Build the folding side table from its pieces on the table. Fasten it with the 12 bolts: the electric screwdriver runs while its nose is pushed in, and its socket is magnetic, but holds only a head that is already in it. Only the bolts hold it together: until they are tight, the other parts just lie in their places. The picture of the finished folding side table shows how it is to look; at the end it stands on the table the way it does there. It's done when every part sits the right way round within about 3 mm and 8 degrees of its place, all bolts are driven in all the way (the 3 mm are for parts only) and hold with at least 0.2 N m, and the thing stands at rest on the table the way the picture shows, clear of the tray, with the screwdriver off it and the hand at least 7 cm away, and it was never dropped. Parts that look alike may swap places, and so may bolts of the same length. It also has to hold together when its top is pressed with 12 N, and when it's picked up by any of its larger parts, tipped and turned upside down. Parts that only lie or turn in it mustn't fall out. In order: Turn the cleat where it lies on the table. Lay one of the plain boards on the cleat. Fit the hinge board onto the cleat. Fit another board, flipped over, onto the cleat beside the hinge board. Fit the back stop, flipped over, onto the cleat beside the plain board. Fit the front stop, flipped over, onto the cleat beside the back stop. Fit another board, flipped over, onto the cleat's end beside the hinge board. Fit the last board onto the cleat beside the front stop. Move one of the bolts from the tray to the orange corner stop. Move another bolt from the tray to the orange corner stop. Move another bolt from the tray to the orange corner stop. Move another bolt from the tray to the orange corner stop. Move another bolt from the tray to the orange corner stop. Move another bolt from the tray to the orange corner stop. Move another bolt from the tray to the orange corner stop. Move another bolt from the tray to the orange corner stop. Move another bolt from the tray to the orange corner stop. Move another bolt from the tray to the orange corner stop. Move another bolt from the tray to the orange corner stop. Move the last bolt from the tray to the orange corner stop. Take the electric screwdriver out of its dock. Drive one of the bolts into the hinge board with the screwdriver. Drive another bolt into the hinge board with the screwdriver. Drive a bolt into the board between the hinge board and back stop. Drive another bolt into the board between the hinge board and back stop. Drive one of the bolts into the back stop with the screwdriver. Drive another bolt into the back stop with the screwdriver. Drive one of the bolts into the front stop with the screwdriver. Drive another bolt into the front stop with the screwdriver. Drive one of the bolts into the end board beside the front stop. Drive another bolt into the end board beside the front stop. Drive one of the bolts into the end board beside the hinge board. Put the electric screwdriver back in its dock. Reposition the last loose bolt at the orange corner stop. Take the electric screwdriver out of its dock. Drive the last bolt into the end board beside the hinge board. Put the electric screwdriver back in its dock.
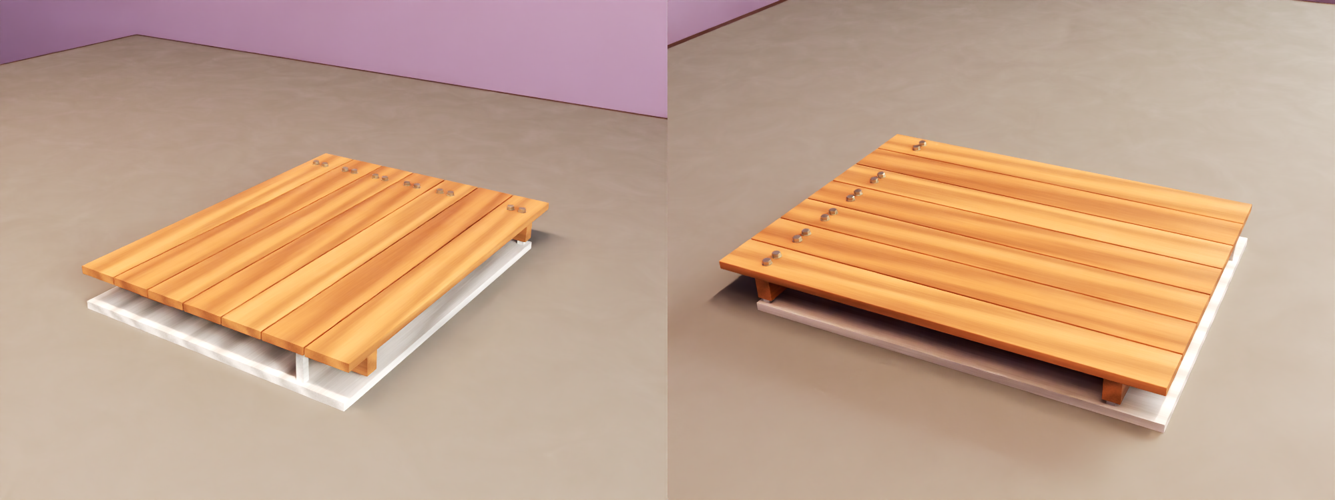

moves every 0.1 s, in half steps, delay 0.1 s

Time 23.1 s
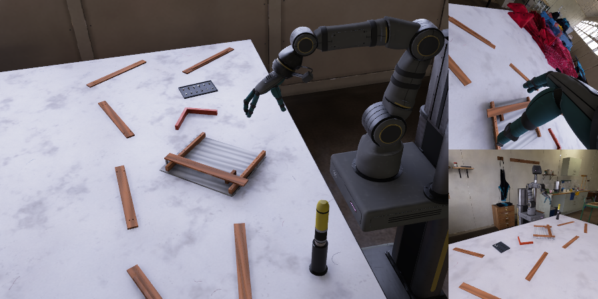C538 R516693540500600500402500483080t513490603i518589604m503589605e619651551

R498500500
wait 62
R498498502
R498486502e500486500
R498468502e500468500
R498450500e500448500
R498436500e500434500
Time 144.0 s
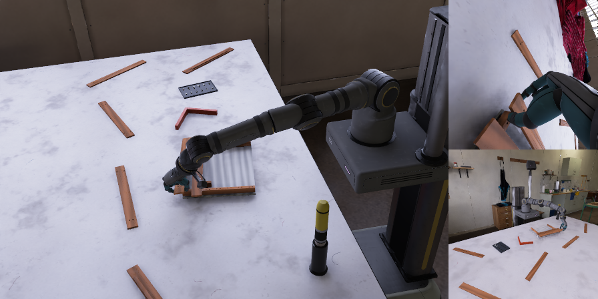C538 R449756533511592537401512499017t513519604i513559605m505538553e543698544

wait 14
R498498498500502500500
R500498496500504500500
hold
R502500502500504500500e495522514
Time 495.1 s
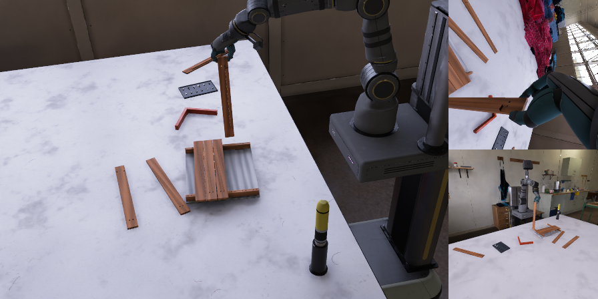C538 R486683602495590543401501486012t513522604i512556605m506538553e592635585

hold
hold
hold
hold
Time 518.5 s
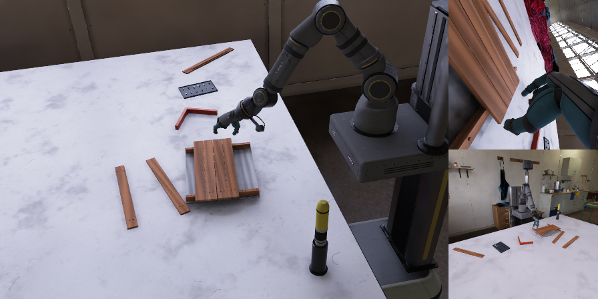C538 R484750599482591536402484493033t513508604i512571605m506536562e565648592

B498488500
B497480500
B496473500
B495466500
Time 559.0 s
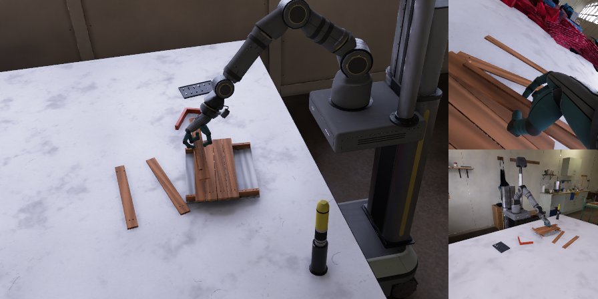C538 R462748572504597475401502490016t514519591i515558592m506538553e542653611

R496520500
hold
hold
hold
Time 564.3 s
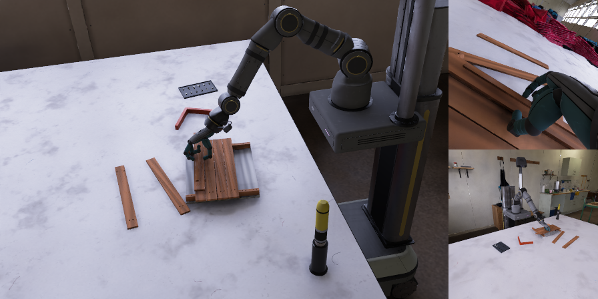C538 R462759572497594466400494494016t514519591i515558592m506538553e537660616

R500504500
R500504500
R500504500
R500498500
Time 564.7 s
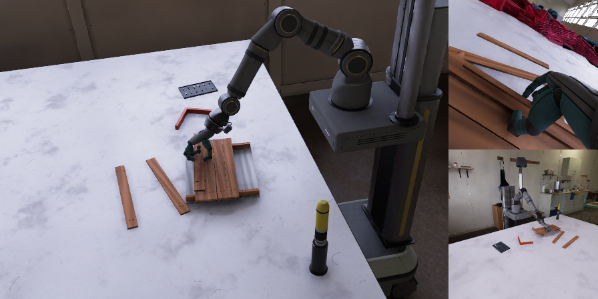C538 R462759572496594466400494494016t514519591i515558592m506538553e537660616

Rt500510496
hold
hold
hold
hold
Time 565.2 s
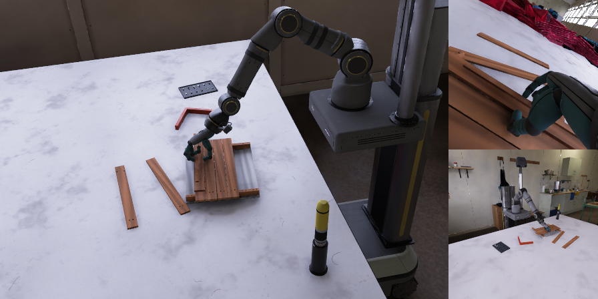C538 R462759572497594466400494494016t515519591i515558593m506538553e537660616

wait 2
Rt500510497
R500500502t500505499i500493498
Rt500500499i500501500
Rt500499500
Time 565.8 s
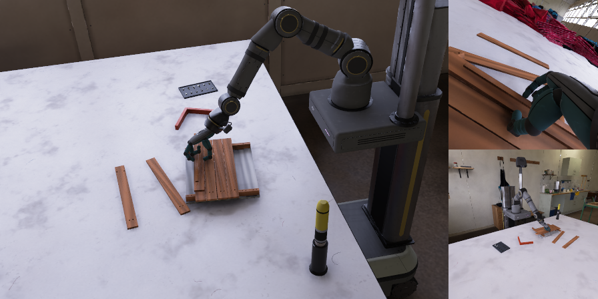C538 R462759572497594466400494494017t514519591i514558593m506538553e537660616

Rt500498500i501502500
Rt500497500i500503500
Rt500496500i500504500
Rt498492500i499509499m500499504
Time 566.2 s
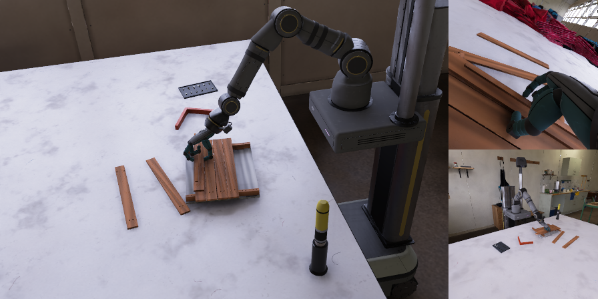C538 R462759572497594466400494494021t514516591i515562593m506538553e537660616

Rt498492501i498509500m500498506
Rm500499506
Rm500500505
Rm500501504
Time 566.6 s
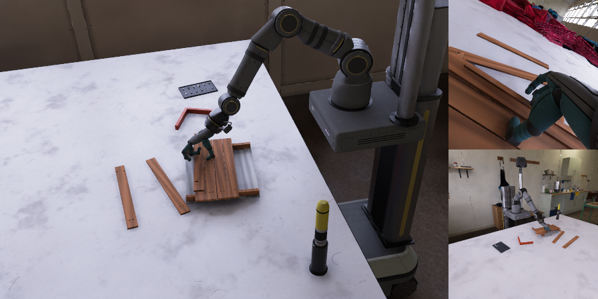C538 R462759572497594466400494494032t513509592i513570593m506536560e537660616

hold
hold
hold
Rt500498501
hold
hold
hold
Rt499498501
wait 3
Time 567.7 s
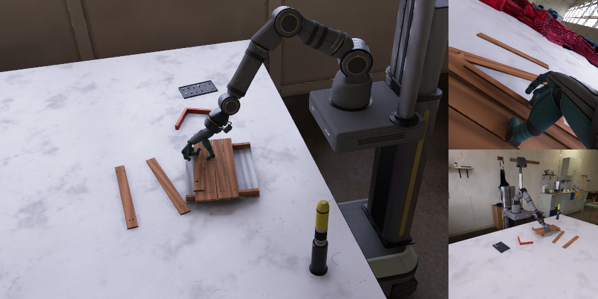C538 R461759572497594466400494494033t513508592i513570593m506537562e537660616

R500502500
hold
hold
hold
hold
Rt499499500
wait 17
Rt500499500
hold
hold
hold
hold
hold
hold
R500498500
R500474500
R498446502
R498440502
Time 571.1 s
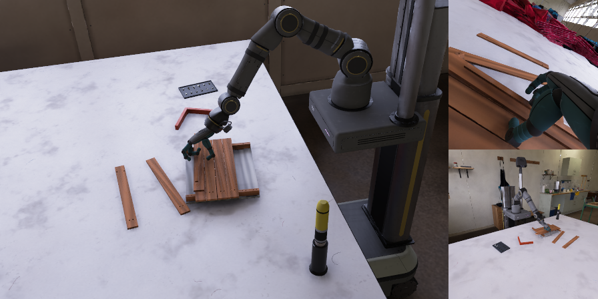C538 R462757572497594466400494494033t513507592i513570593m506537562e538658616

R498454502t500501500
hold
hold
hold
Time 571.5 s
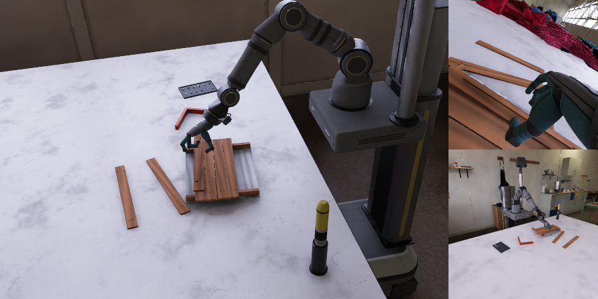C538 R461751572497594466400494494033t513508592i513570593m506537562e540655616

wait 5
Ri500500501
Rt500497504i499504505
Rt502492510i499510510
Rt501486511i500512510
Rt500485506i501512505
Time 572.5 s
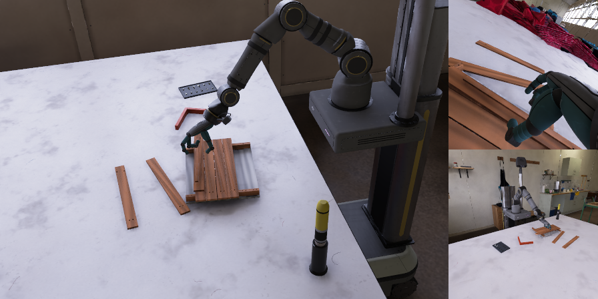C538 R461751572497594466400494494039t513505597i512576599m506537562e540655616

Rt500489502i501506502
Rt499495500i501504500
hold
hold
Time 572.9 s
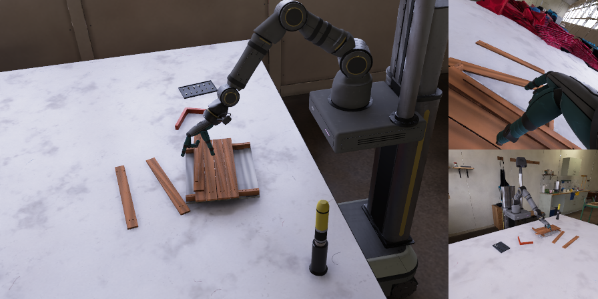C538 R461751572497594466400494494060t514489603i513589604m506537562e540655616

hold
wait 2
B493500500
B480500500
B467500500
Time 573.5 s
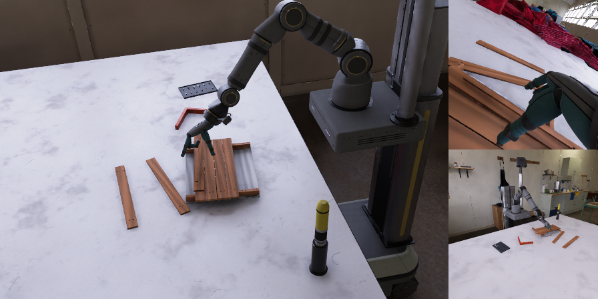C538 R462752572497594467400495494060t513490603i513589604m506537562e541655616

B465501500
B476501500
hold
hold
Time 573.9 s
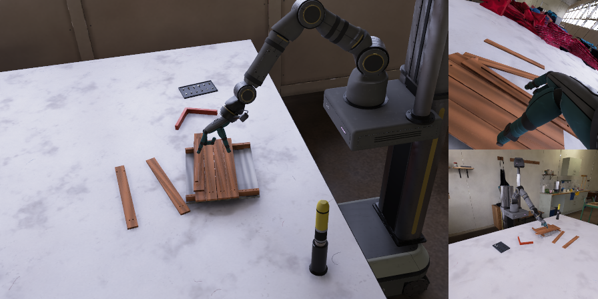C538 R475751574496594466400494494060t513490603i513589604m506537562e553655618

hold
hold
hold
hold
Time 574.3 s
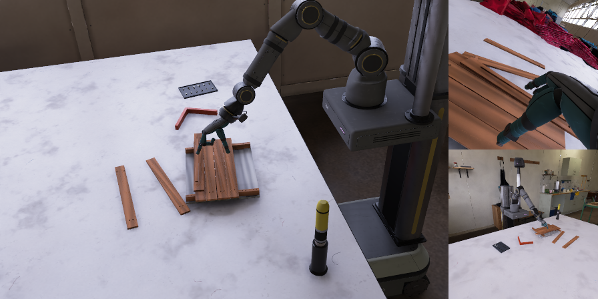C538 R474751574497594466400494494060t513490603i513589604m506537562e553655618

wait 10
R498498504t500503501i500497501
R495498514502502496500t500508501i500491501
R490496531505506492500t500511501i500489501
R478492558509510485500t500513500i500489500
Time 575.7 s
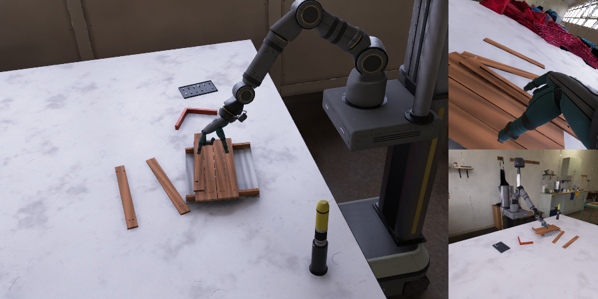C538 R474751575497594467400495494051t513495605i513582605m506537562e553655618

R468488582509512481500t500511500
R459484601507510480500t500504500i500494500
R454486613501508480500t500502500
R450484620493502486500t500507500i500492500m500500499
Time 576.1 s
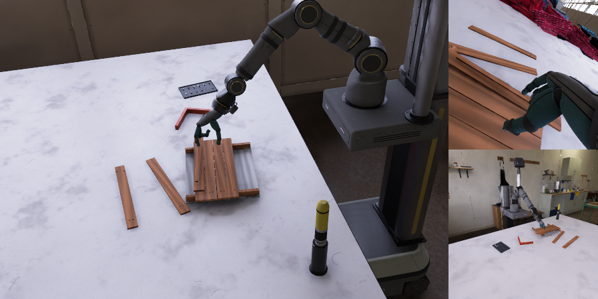C538 R468749589506595471400506500036t513506605i513572605m506537562e552656623

R450486622486498495500t500515499i500486499m500500497
R454486621480492507500t501521497i501480497
R460486613479490515500t500495500i500505500m500500502
R468488594481490519500i499512501
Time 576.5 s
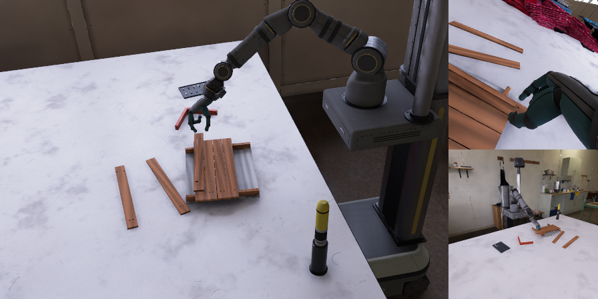C538 R461747607507593463400506497013t513521604i514558604m506537560e551664640

R477490572485492517500
R487494543
hold
hold
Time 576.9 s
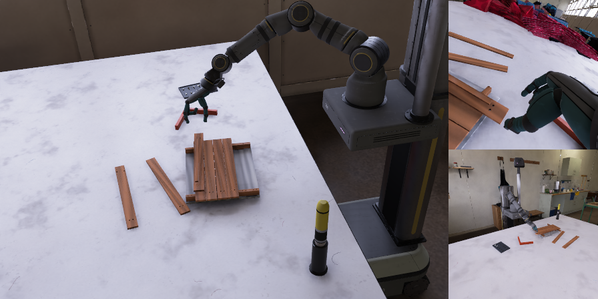C538 R458746615502591458400499494032t513508605i513570605m506537563e553670649

hold
hold
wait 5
Re497490486
Re494482476
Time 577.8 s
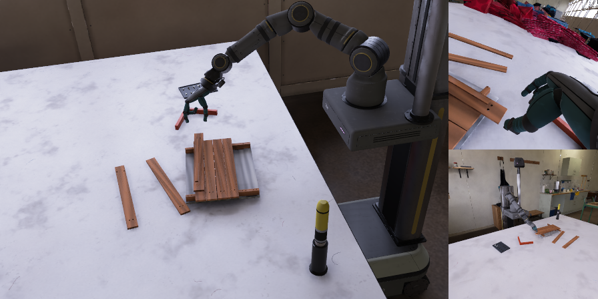C538 R458746616501591457400498493033t513508605i513570605m506537563e553671650

Re492476464
Re491476462
Re491478459
Re491480457
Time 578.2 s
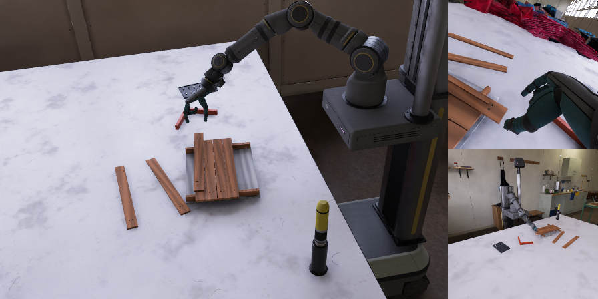C538 R458746616502590457400499493033t513508605i513570605m506537563e552668646

Re491482455
Re491484455
hold
hold
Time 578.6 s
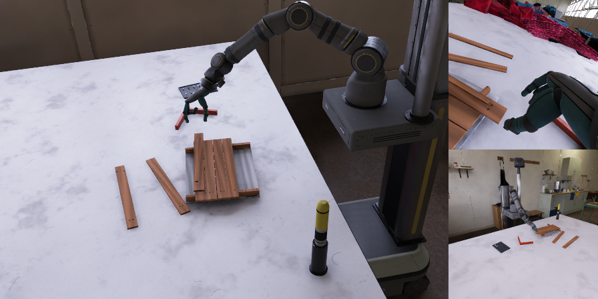C538 R458746616501590457400498493033t513508605i513570605m506537563e550665638

hold
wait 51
R500502498
R503512490500502500500
R507524480
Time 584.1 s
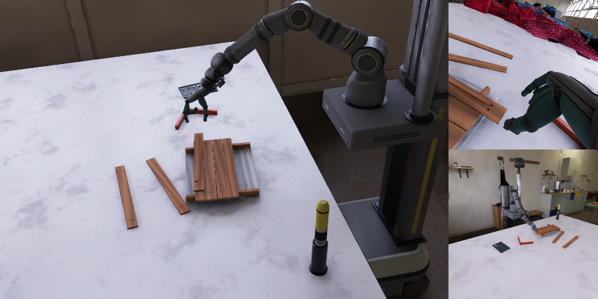C538 R458746616501591457400498493033t513508605i513570605m506537563e550664637

R510540467500504500500
R510548463
R508550467500504500500
R504544478
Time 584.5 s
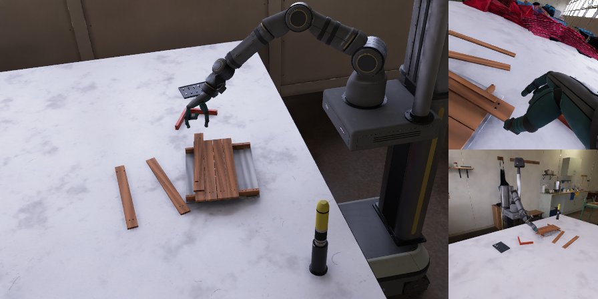C538 R459751612501590457400498495033t513508605i513570605m506537563e549666637

R503532486
R501520492
hold
hold
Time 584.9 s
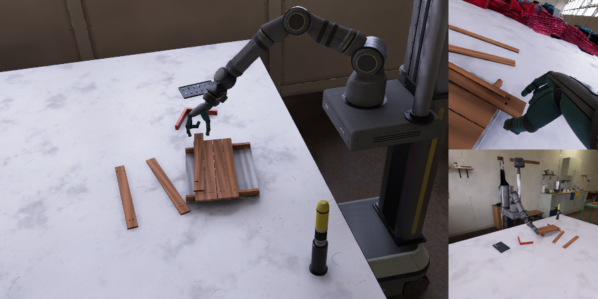C538 R460757609500591458400498496033t513508605i513570605m506537563e548669637

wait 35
R500500500t500503500i500497500
R500502500500500502500t500509500i501491500m500500498
Rt501517498i502484498m500500497
R500502500t499500500i500501500m499500500
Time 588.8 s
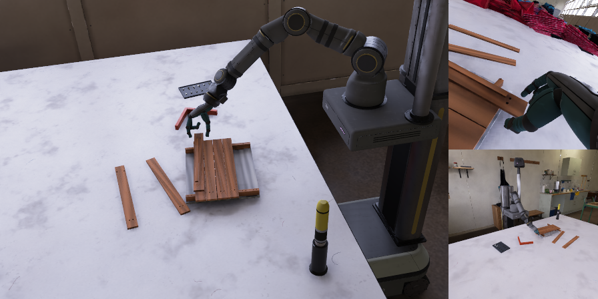C538 R460757608500591458400498496025t513513605i513564605m506537562e548669638

Rt499495500m500500501
Rt500492500i499508501
Rt500497500i499503500
hold
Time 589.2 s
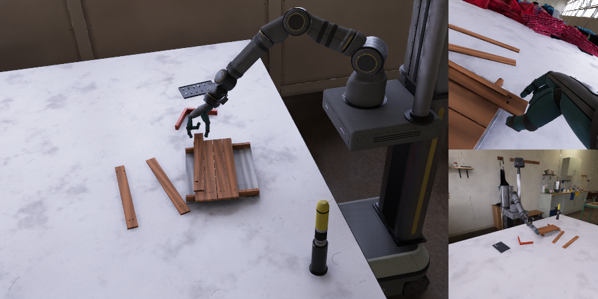C538 R460758608499591458400497496027t512512604i513567605m505537562e548670638

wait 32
Rt500506500i500495500
Rt500512500i501489500
Rt500512500i501488500
Rt500502500i500498500
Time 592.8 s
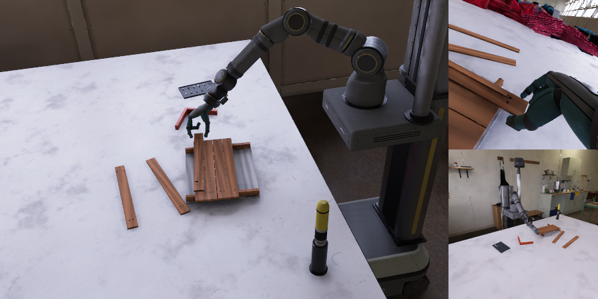C538 R460758608499591458400497496021t513516605i512563605m506537562e548670638

Rt501504499i501495499m500500499
Rt501508498i501492498m500500497
hold
Rt501509498i501491498m500500497
Rt500509498m500500497
hold
Rm500500497
hold
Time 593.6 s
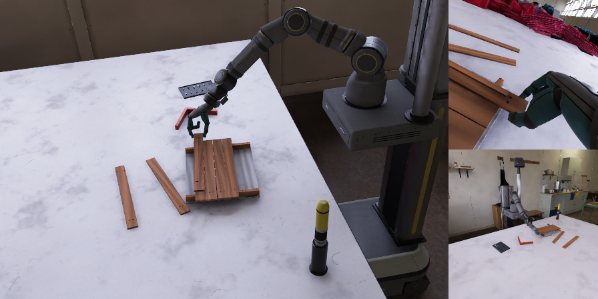C538 R460758608499591458400497496016t513520604i513560605m506537556e548670638

Rm500500498
Rm500500498
hold
Rm500501498
R500494500
R500484500500498500500
R500466500502498500500
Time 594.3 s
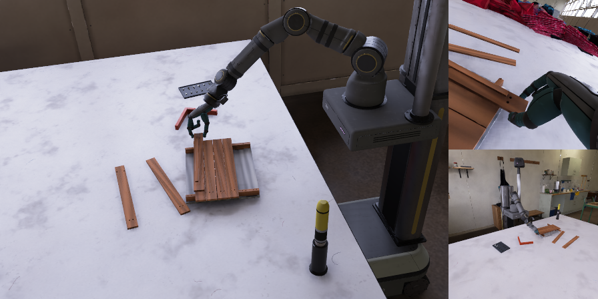C538 R460758608499591458400497496016t513520604i513560605m506538553e548670638

R500446498
R500420496506500500500
R499396492510500499500
R499378490514500499500
